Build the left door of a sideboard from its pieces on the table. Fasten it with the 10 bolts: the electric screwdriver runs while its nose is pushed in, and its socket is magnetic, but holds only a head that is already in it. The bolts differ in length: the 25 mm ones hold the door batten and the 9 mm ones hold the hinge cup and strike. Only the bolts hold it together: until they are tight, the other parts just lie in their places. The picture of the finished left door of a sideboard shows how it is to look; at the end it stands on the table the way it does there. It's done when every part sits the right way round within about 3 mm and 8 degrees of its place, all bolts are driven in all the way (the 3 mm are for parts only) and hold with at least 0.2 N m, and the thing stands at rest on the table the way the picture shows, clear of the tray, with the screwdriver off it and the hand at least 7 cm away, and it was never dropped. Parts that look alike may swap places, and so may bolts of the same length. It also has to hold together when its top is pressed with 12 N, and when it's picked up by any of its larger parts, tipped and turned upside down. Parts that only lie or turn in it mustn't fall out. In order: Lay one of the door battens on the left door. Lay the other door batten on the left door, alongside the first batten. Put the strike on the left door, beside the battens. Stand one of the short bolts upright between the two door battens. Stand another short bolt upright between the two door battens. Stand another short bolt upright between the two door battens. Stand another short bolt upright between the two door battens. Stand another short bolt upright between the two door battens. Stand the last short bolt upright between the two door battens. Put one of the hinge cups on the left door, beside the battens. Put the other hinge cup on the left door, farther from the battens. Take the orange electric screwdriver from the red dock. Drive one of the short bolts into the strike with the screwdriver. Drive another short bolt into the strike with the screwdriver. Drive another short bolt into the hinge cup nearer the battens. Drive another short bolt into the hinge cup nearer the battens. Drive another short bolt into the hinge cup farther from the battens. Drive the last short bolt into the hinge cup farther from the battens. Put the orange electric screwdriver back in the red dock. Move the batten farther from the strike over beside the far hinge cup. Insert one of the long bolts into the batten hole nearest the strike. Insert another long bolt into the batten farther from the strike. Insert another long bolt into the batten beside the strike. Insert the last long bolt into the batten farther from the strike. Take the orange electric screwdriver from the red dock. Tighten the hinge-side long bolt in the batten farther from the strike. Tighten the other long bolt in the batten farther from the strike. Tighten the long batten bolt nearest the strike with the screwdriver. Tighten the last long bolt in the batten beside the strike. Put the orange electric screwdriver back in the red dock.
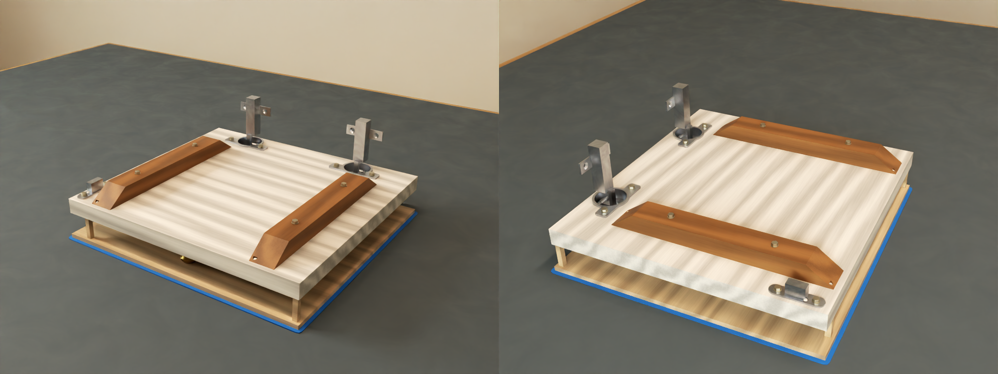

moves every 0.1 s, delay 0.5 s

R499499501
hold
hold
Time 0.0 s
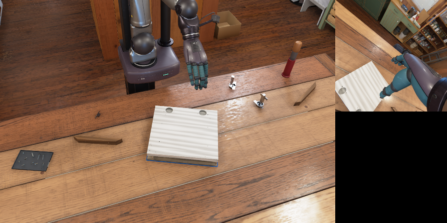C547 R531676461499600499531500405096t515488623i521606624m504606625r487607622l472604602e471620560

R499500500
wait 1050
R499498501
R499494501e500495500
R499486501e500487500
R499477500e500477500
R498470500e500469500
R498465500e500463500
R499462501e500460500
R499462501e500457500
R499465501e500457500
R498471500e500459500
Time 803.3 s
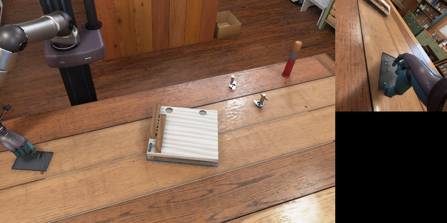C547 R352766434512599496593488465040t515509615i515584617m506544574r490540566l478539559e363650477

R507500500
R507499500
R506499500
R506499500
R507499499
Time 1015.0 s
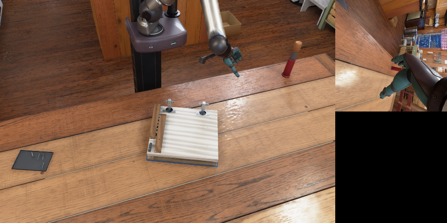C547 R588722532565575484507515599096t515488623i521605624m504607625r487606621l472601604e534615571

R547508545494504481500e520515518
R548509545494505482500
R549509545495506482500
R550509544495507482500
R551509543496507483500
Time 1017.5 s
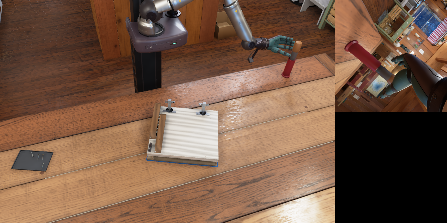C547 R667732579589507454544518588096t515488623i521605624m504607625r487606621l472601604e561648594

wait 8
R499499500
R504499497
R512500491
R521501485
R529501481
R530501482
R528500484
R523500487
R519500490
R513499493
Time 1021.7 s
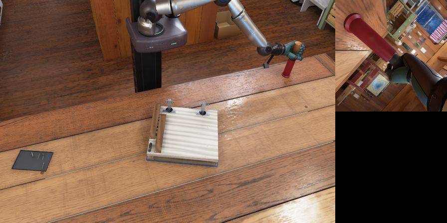C547 R685733569589506454545518588000t534562603i520538572m505538574r491534574l479533574e566660586

R498455502l498510474
R499448501r498510476l498510475
R499446501m499506483r498510477l498510474
R499447501i500508487r498510475
R498456501m499506483r498511476
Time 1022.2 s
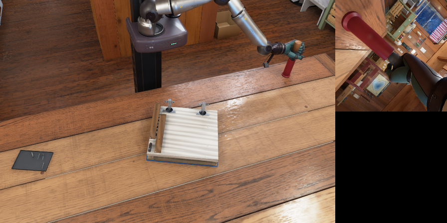C547 R684729569589506454544518588000t535563603i520537570m506537573r491532573l480531572e565655587

R498465501m499506482
R498478501m499506482r498511475l497511474
R498488501
Rr498512475l497512474e500500504
Rm498507483
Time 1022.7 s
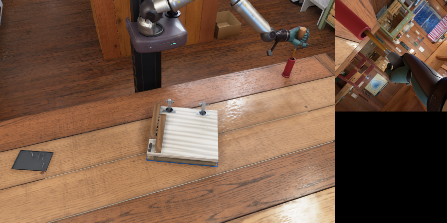C547 R684706569589506455544518588000t535562603i520536569m506536572r491530572l480529571e559642587

R499498501
hold
hold
Rm497507483
hold
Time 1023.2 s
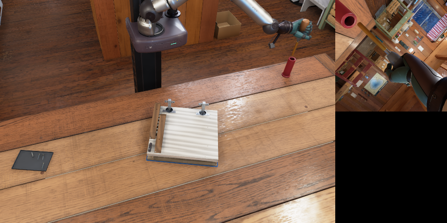C547 R684701569589507455544518588000t535562603i520536569m506534571r492528571l480527570e557638588

hold
Rm497508483
Ri499509488
Rl498514475
hold
Ri500509489
Rm497508484
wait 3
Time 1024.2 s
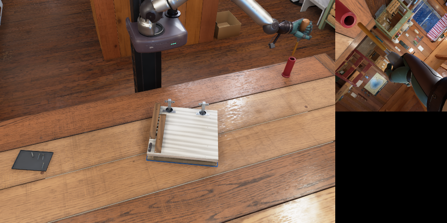C547 R684701569589506455544518588000t535562603i520536569m506534571r491528571l481527570e557639588

hold
hold
hold
hold
hold
hold
hold
Rr497513475
hold
Rl497513476
hold
hold
Rl497513476
hold
Rm497508485
hold
hold
hold
Rr498513476
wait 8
Rm498508485
Ri500509490l496513477
hold
hold
Rl497513476
Rm498508484
hold
hold
hold
hold
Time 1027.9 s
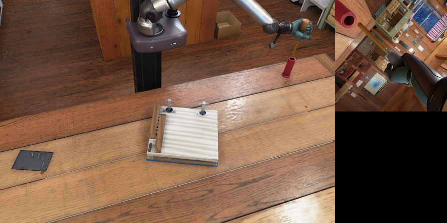C547 R684701569589506455544518588000t535563603i519536569m505534571r491528570l480527570e557639588

hold
hold
Ri500509489
hold
hold
hold
hold
hold
hold
hold
hold
hold
hold
hold
Ri501508489m497508484
hold
hold
hold
hold
hold
hold
Ri500509489l497513475
hold
hold
hold
hold
hold
hold
hold
hold
Ri499509489
hold
hold
hold
hold
hold
hold
Ri500508488
hold
Rm498508483
Rl497513476
hold
hold
hold
hold
Ri501509489
hold
hold
hold
hold
hold
hold
Ri500509489l496513476
hold
Rm497508484
Rl497513476
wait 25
Ri499509489
hold
hold
Rm498508484
hold
hold
Ri500509489
hold
hold
hold
hold
Ri501509490
hold
hold
hold
hold
hold
hold
Ri500509489
hold
hold
hold
Rl498513476
Rm497508484
Rr497513477
Rl497513476
hold
hold
hold
Rl497513476
hold
Rr498513477
hold
hold
hold
Rm498508484
hold
hold
hold
hold
hold
hold
hold
hold
hold
hold
hold
hold
hold
hold
hold
hold
Rr498513476
hold
hold
hold
hold
hold
hold
hold
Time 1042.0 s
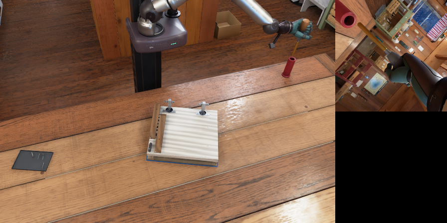C547 R684701569589506455544518588000t535563603i520536569m506534571r491528570l480527570e557639588

hold
Ri501508489
R496493499l496513476
R491485497
R480479490499502501500
R465479482498504501500l497513476
R451484475496505501500
R443489472496506500500
R441493470495507501500i500508489
R440495469496507501500m497508485
R440496469496507501500r498513477
R439498469496507502500
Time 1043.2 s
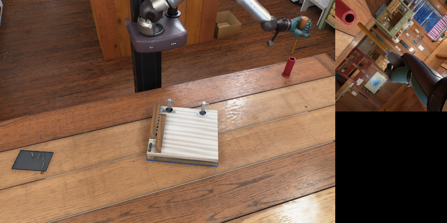C547 R677695565588506452546519587000t535563603i520536569m506534571r491528570l480527570e550629588

R439499469496507502500
R440501469496507502500
R440502469497507502500
R440502469497507502500e483487497
R440501468498507502500
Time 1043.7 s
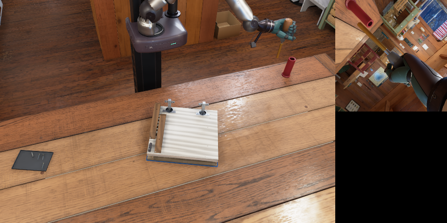C547 R649693550582503443554526580000t535563603i520536569m505534571r491528570l480527570e539617588

R440500468498507502500
R440501467498507502500
R440502467498507502500
R440503467499507502500
R440503468500507502500
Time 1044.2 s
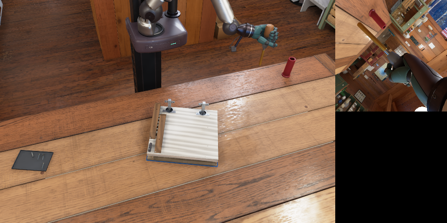C547 R626694537577501436560530574000t535563603i520536569m505534571r491528570l480527570e530610586

R440503468500507502500
R440502469500507502500
R440501470500507502500e492498487
R440501469500507502500m498508484
R440502468501507501500
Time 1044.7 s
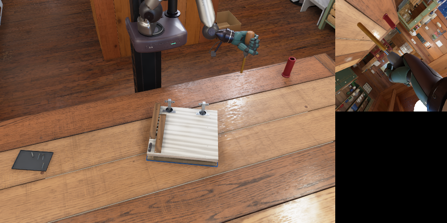C547 R600695522570501429567534566000t535563603i520536569m505534571r491528570l480527570e523606581

R439503467501507501500
R439504467501507501500
R439504468501507501500
R441505469502507500500i500508489l498514477
R442506469502507500500e500513468
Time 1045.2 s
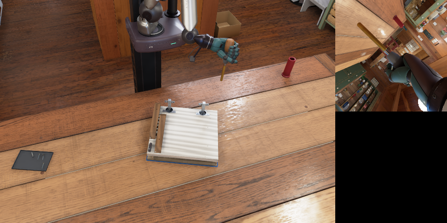C547 R575696508563503422572536559000t535563603i520536569m505534571r491528570l480527570e520605574

R442506469502508500500
R442505469502508500500
R441505468502508499500l497513477
R441506468502508499500
R440507468502508498500e489522458
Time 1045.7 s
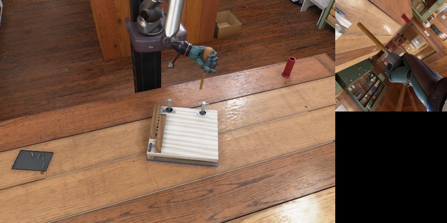C547 R549698493555504416578535552000t535563603i520536569m505534571r491528570l480527570e519608562

R440507469502508498500
R440508470502508498500
R441509469502508498500
R444512470502508497500
R448516472502507497500m499508485
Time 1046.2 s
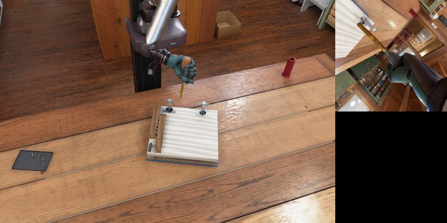C547 R524701478545506411584533544000t535563603i520536569m505534571r491528570l480527570e516615545

R458519478501506498500
R471520486501504499500
R484519494
R494517498
R498512500l497514478
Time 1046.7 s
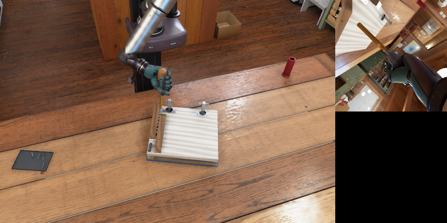C547 R496707462533507406590528534000t535563603i520536569m505534571r491528570l480527570e506626528

Rm498508485
hold
R500500501501500500500
hold
hold
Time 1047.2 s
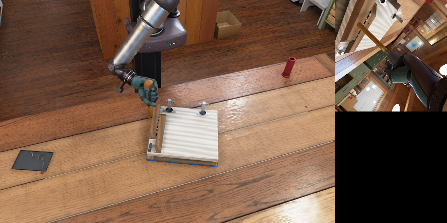C547 R489714458530507405591526531000t535563603i520536569m506534571r491528570l480527570e501634520

hold
Rr497514478
Ri501508489
hold
Rr498514478
hold
hold
hold
hold
hold
hold
hold
hold
Rr498514479
hold
hold
Rl498514478
hold
hold
hold
Rl497513478
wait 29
Ri500508488
hold
hold
hold
Rl497514479
hold
hold
Ri501508488
hold
hold
hold
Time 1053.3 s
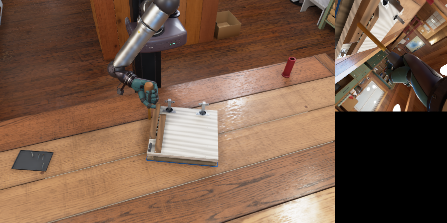C547 R489716458530507405591526531000t535563603i520536569m505534571r491528570l480528570e501634519

Rl497513478
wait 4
Rl498513478
Rr499514480
hold
Rl497513477
hold
hold
hold
Rr498513479
R500502502
R500507502
R500510501
R501510501
R501507500
R502504500r498513479
R502501500
R503499501
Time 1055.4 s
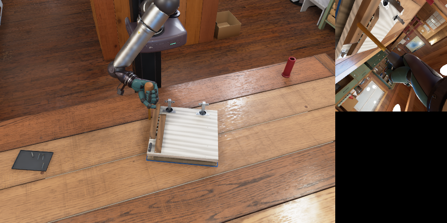C547 R489717459530507405591526531000t535563603i520536569m505534571r492528570l480527570e501636518

Re504502500
R502499501
hold
hold
R499498501
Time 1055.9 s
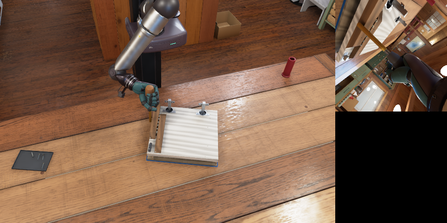C547 R490720458530507405591526531000t535563603i520536569m505534571r491528570l480527570e501637517

R497496501
R497493501r497513478
R498489500
R506487488
R514486473
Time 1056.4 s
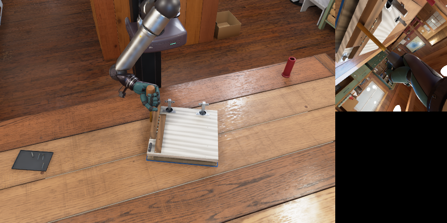C547 R490720458530507405591526531000t535563603i520536569m505534571r491528570l480527570e502637517

R520490460
R521497456
R515502467r498514478
R508502482
R502500495l498513477
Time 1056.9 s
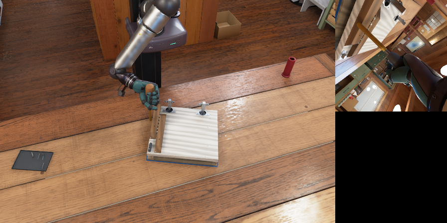C547 R491717456530507405591526531000t535563603i520536569m505534571r491528570l480527570e503635519

hold
hold
hold
Rl497513477
Rr499514478
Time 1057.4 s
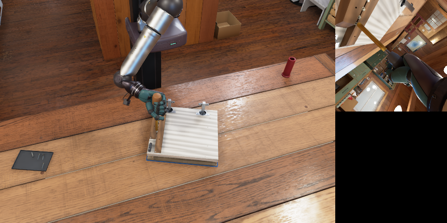C547 R498716442530507405591526531000t535563603i520536569m505534571r491528570l480527570e504637519

hold
hold
hold
hold
hold
hold
Rr498513478
Ri500508489
Rl498513477
hold
hold
hold
hold
Ri501508489
Rl497513477
hold
hold
Rr498514478
hold
hold
hold
hold
hold
hold
Rl498513477
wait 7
Rr497514479l497513477
hold
hold
Ri501508488
hold
hold
Rm499508485
Rr498514478
hold
hold
hold
Rl498513477
hold
Rm498508485
hold
Rr498514479
hold
hold
hold
Rl497513477
hold
hold
Rr499514478
hold
Ri500508488
hold
hold
hold
Rl498513477
Rr498514479
hold
hold
hold
hold
Rl497513477
hold
Rr497513478
hold
hold
Ri501508488
hold
hold
hold
Rr498514479
hold
hold
hold
hold
Rr499514478
hold
Rl498513477
hold
hold
hold
hold
hold
Rr498514479
hold
hold
hold
hold
hold
Rr497513478
hold
Rl497513478
hold
hold
hold
hold
Rr498514479
hold
hold
hold
hold
Rr499514478
hold
hold
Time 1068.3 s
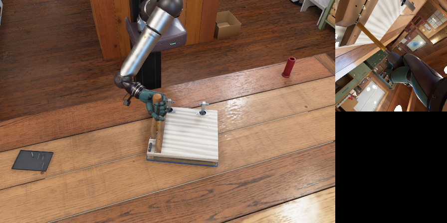C547 R498716442530507405591526531000t535563603i520536569m505534571r492528570l480527570e505637519

hold
hold
Rl498513477
hold
Rr498514479
hold
hold
hold
hold
hold
Rl497513478
hold
Rr497513478
hold
hold
hold
hold
hold
Rr498514479
hold
hold
hold
hold
hold
hold
Rr499514478l498513478
hold
hold
hold
hold
hold
hold
hold
Rr498514479
hold
hold
hold
hold
hold
hold
Rr497513478
hold
hold
Rl497513478
hold
hold
Rr498514479
hold
hold
hold
hold
hold
Rr499514478
hold
Rl498513478
hold
hold
hold
hold
Rr498514479
hold
hold
hold
hold
hold
hold
hold
Rr497513478
Ri500508488
hold
Rl497513478
hold
hold
Rr498514479
Ri501508488
hold
hold
hold
Rr499514478
hold
hold
Rl498513478
hold
hold
hold
hold
Rr498514479
hold
hold
hold
hold
hold
hold
hold
hold
Rl497513478
Rr497513478
hold
hold
hold
hold
hold
Rr498514479
hold
hold
hold
hold
hold
Rr499514478
hold
hold
hold
Rl498513477
hold
hold
hold
Rr498514479
hold
hold
hold
hold
Rl497513478
hold
hold
hold
hold
hold
Rr497513479
hold
hold
hold
hold
Rl498513478
Rr498514478
hold
hold
hold
hold
Rr499514479
hold
hold
hold
hold
hold
hold
hold
Rr498514478
hold
hold
hold
Rl497513478
hold
hold
hold
hold
hold
Rr497514479
hold
hold
hold
hold
Rl498513478
hold
Rr498514478
hold
hold
hold
hold
hold
Rr499514479
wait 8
Rr498514478
Rl497513478
hold
hold
hold
hold
hold
hold
Ri501507488
Rr497514479
hold
hold
hold
Rl498513478
hold
Rr498514479
hold
hold
hold
Ri501508488
hold
hold
hold
Rr499514478
hold
hold
hold
hold
hold
hold
Rr498514479l497513478
hold
hold
hold
hold
hold
Ri500508488
hold
hold
hold
Rr497514479
hold
Rl498513478
hold
Ri501508488
hold
Rr498514478
hold
hold
hold
hold
Rm499508485
Rr499514479
hold
hold
Rl497513478
hold
hold
Rm498508485
hold
R500500501r498514478
R500502500
hold
R499501500
R499500500l498513478
R499501501500500500500
R500502501r497514479
R500503501
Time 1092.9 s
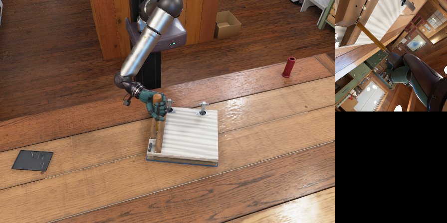C547 R498717442530507405591526531000t535563603i520536569m506534571r492528570l480527570e505637518

R500504501500500500500
R500506501499500499500
hold
R499504501
Rr498514479
